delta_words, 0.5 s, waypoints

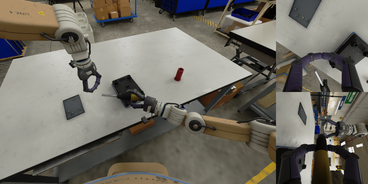R -56 413 319, -91 -2 41, 2 -100 -1, 23, tips 0 -22 130, 0 18 131. L -212 419 369, 0 100 0, 37 0 93, 0, tips 0 6 129, 0 -6 130. Base. Head 0 50. Camera 569, 0 77 64, 100 0 0

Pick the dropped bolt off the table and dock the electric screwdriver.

R right 135 up 58 away 31 tipnear 5 ccw 5 tipright 32 close 15t500519489i500471479 L right 1 open 1t500496497i500503499 B500500500
